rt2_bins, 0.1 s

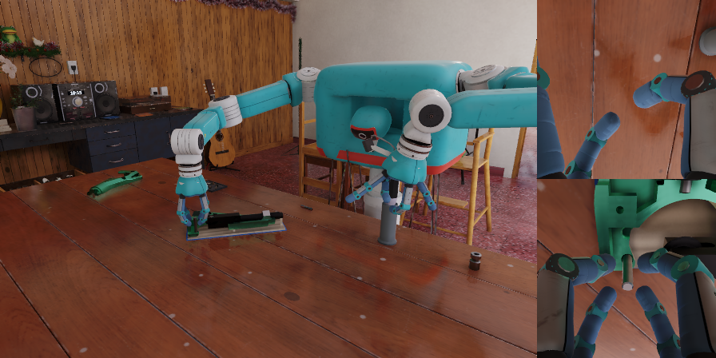R 577 -262 812, 2 2 -100, -15 99 2, 29, tips 0 -21 123, 21 0 123, 0 21 123, -22 0 123. L 411 210 921, 0 -29 -96, -65 -73 22, 20, tips 0 17 111, 90 0 114, 0 -17 111, -96 0 108. Base. Camera 1108 528 1216, -69 -66 -30, -69 73 -2

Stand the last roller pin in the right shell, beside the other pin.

0 128 128 132 128 128 128 195 128 128 128 128 128 128 128 128 128 128 128 128 128 128 128 128 128 128 213 128 128 128 128 128 128 128 128 128 128 128 128 128 128 128
